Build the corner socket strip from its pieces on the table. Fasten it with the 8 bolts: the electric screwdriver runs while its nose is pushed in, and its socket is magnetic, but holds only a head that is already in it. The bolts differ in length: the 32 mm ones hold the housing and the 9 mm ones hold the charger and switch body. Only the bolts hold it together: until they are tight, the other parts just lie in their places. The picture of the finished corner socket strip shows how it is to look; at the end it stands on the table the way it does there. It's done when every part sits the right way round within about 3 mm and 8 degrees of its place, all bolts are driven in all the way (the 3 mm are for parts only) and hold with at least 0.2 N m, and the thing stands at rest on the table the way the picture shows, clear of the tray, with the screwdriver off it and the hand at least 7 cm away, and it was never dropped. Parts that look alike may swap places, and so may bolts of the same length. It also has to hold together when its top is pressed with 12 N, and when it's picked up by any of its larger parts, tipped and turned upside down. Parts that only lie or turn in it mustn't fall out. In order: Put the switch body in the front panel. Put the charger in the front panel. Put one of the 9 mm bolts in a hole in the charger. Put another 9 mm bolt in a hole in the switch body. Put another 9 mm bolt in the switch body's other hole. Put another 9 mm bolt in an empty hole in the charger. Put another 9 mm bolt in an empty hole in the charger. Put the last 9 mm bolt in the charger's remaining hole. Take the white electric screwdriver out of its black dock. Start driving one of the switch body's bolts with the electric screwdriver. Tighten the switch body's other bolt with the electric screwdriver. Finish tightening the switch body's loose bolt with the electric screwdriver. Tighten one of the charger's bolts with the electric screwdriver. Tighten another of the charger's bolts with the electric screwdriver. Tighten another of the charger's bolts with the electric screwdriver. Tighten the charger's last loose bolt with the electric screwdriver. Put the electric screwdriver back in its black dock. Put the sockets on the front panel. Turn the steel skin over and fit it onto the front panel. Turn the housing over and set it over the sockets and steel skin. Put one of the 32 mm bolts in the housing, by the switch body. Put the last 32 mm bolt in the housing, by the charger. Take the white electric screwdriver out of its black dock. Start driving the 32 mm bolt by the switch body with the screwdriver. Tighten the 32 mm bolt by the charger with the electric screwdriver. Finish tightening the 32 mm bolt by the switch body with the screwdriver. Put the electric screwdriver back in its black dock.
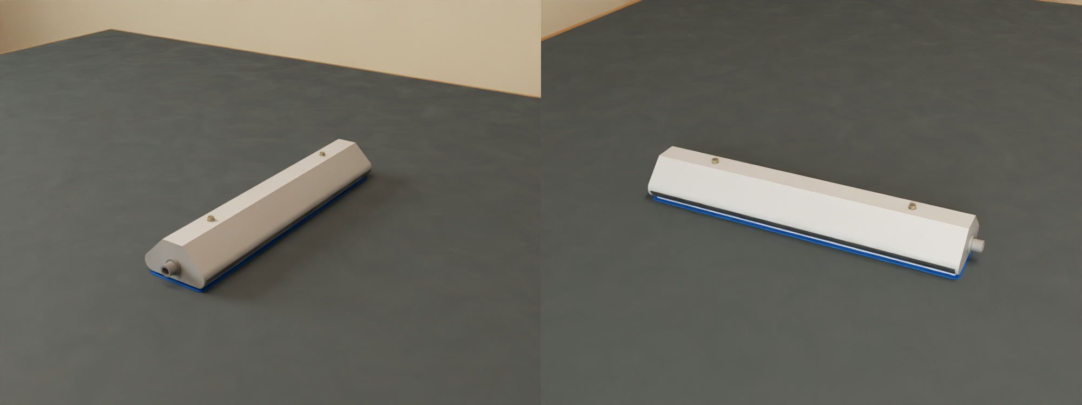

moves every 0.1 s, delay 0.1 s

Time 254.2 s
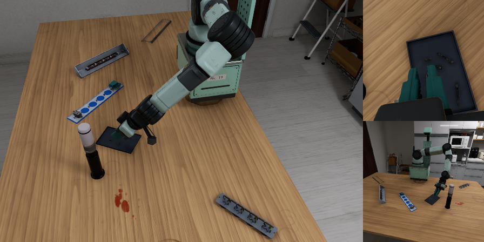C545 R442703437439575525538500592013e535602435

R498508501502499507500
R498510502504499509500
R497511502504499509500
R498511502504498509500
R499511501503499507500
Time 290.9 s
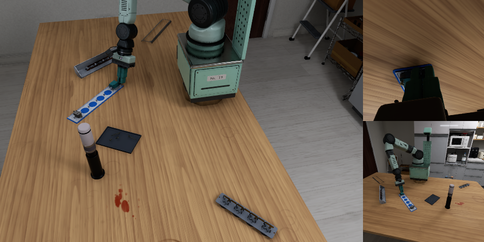C545 R434713530482593467586499449006e461583574

R500501501
hold
hold
hold
hold
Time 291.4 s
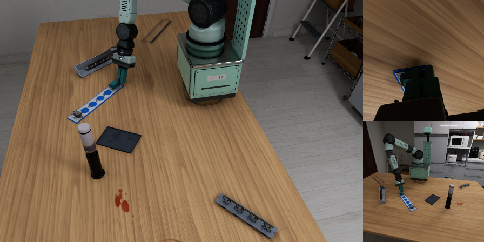C545 R434713530482593467586499449006e461583575

hold
hold
hold
hold
hold
hold
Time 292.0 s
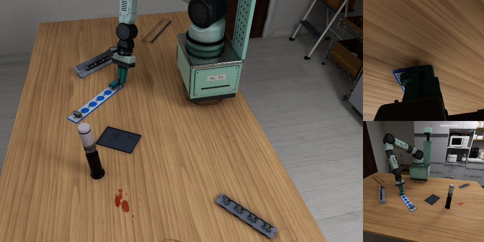C545 R434713530482593467586499449006e461583575

hold
hold
hold
hold
hold
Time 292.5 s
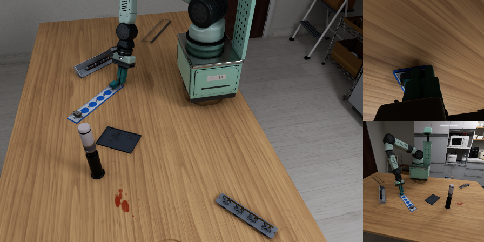C545 R434713530482593467586499449006e461583575

R500501501
hold
hold
R500500501501500500514
R500500501501500500505
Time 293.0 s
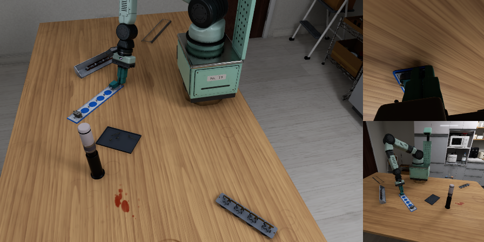C545 R434713530482593467586499449006e461583575

hold
hold
hold
hold
hold
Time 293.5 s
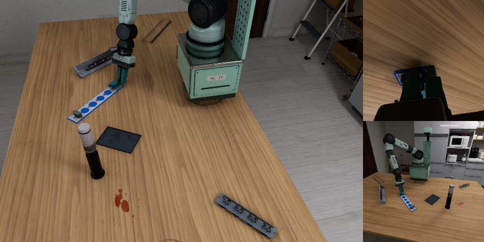C545 R434713530482593468586499449011e461583574

hold
hold
hold
hold
hold
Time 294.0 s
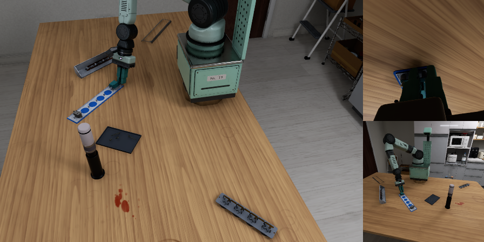C545 R434713530482593468586499449011e461583574

hold
hold
hold
hold
hold
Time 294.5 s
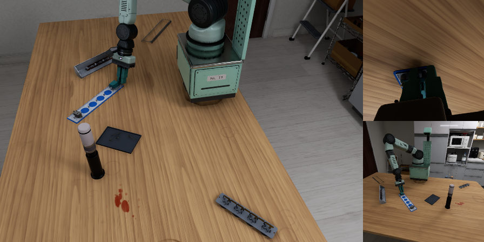C545 R434713530482593468586499449011e461583574

hold
hold
hold
hold
hold
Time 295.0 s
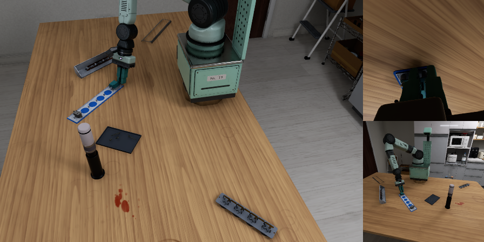C545 R434713530482593468586499449011e461583574

hold
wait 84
R500494499
R500486498500499501505
R498484494502495502500
R496487489504490504500
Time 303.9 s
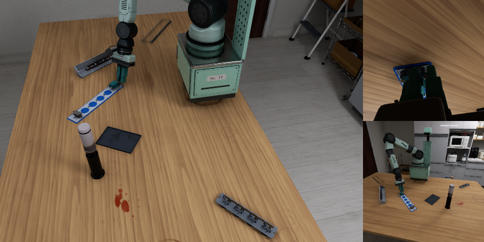C545 R434711530482593468586500450011e462580573

R496491484505486505500
R495494483506484506497
R495494481506483506500
R495493481506483506500
R494494481506483507500
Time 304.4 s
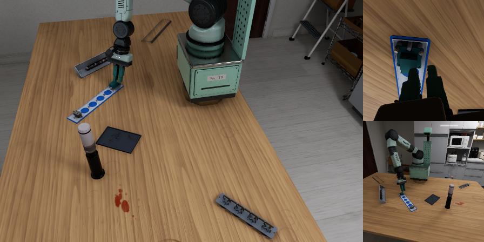C545 R431706522481594472596512473013e459574560

R494495481506483507500
R495496480506484506500
R496496480507484506500
R497496480507483507500
R497497480506483507500
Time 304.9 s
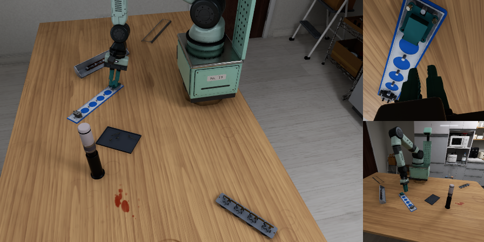C545 R429703511477595477597525506013e455569543

R498497480506484506500
R499496479506484506500
R500497479506483506500
R500498479507483507500
R500498479507483507500
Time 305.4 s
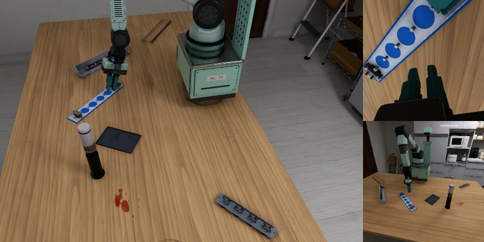C545 R428701500473594480586533538013e455566526

R500498478506484507500
R500499478506484506500
R500500479506484506500
R501499479507483507500
R503499479507483507500
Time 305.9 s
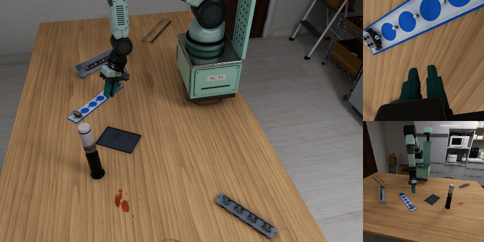C545 R427701489467593482566536566013e458566507

R503499479506483506500
R502499480506484506500
R503499478506483507500
R505500477506483507500e517503465
R505501477507484506500
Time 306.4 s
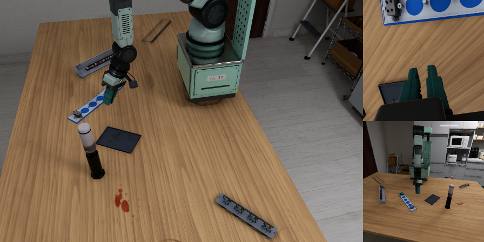C545 R429700477462591481537533587013e463566491

R505502477507484506500
R505503478506484507500
R507504477506483507500
R509503477506483506500
R509502478506484506500
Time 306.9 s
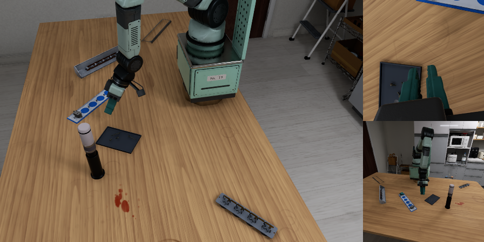C545 R432701465457588480504524597013e473570473

R509502477507483507500
R508503477507483507500
R509503477506483506500
R509502478506484506500
R508502480506485506500
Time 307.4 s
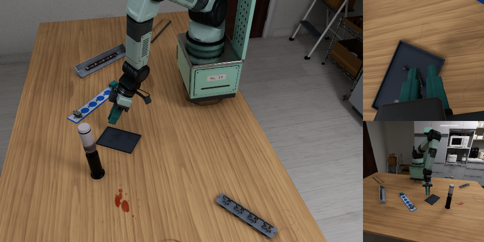C545 R436703453454586476472511595013e483573461

R507502482505487505500
R504501487503490504500
R503501491502493503500
R502501495
hold
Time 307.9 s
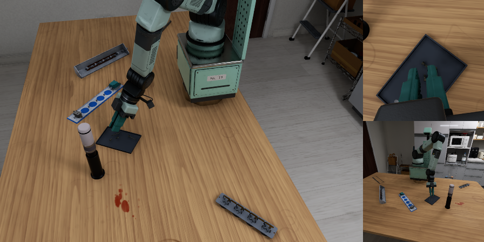C545 R439704444452584473451500587013e491577454

R500500500500500500500
hold
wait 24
R500502500500500501500
R500505500498500503500
R500508500497500506500
